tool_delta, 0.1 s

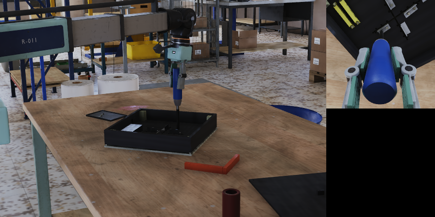R 38 384 1849, -11 99 -8, -61 0 80, 31. Base. Camera 583, -1 25 97, 100 2 0

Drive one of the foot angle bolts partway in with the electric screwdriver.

R501500494500499500490
